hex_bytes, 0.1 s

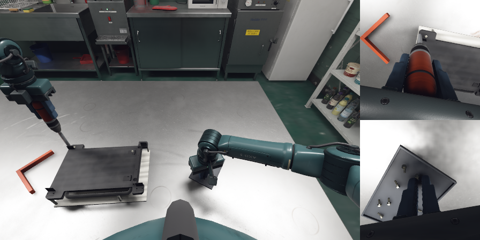R 88 610 331, -1 100 4, -95 0 -30, 8. L -435 379 419, 0 100 0, 100 0 3, 34. Base. Head 0 44. Camera 1386, 0 69 72, 100 0 0

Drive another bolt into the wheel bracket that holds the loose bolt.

800800800800800800EAC800800800800800800C7A800800800800800
